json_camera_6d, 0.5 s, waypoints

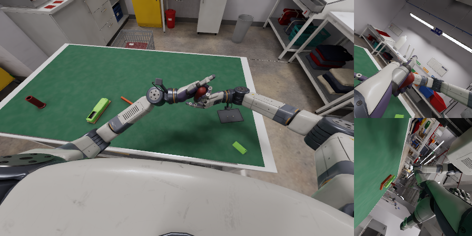R 89 -116 614, -81 -47 35, -58 72 -39, 69, tips 15 -9 124, 15 107 123, 6 44 74, -10 40 66, -21 39 60. L 134 -68 438, 80 54 -27, -59 78 -20, 0, tips 65 -96 79, 21 -36 83, 5 -32 75, -11 -31 71, -29 -45 77. Base. Head 9 60. Camera 658, 0 -50 -87
{"right": {"position": [0.089, -0.116, 0.614], "rotation": [0.071, 0.519, 0.852, -0.581, 0.716, -0.388], "gripper": 0.069, "thumb": [0.015, -0.009, 0.124], "index": [0.015, 0.107, 0.123], "middle": [0.006, 0.044, 0.074], "ring": [-0.010, 0.040, 0.066], "little": [-0.021, 0.039, 0.060]}, "left": {"position": [0.134, -0.068, 0.438], "rotation": [-0.106, -0.316, -0.943, -0.592, 0.782, -0.196], "gripper": 0.000, "thumb": [0.065, -0.096, 0.079], "index": [0.021, -0.036, 0.083], "middle": [0.005, -0.032, 0.075], "ring": [-0.011, -0.031, 0.071], "little": [-0.029, -0.045, 0.077]}, "base": [0.000, 0.000, 0.000], "head": [0.151, 1.047]}

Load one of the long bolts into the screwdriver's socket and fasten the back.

{"right": {"position": [0.089, -0.124, 0.614], "rotation": [0.070, 0.520, 0.851, -0.591, 0.709, -0.385], "gripper": 0.054, "thumb": [0.015, -0.009, 0.123], "index": [0.012, 0.088, 0.127], "middle": [0.006, 0.046, 0.078], "ring": [-0.010, 0.040, 0.066], "little": [-0.021, 0.039, 0.060]}, "left": {"position": [0.135, -0.063, 0.438], "rotation": [-0.110, -0.389, -0.914, -0.583, 0.771, -0.258], "gripper": 0.000, "thumb": [0.064, -0.096, 0.080], "index": [0.021, -0.038, 0.074], "middle": [0.005, -0.036, 0.069], "ring": [-0.011, -0.033, 0.067], "little": [-0.029, -0.044, 0.075]}, "base": [0.000, 0.000, 0.000], "head": [0.148, 1.046]}
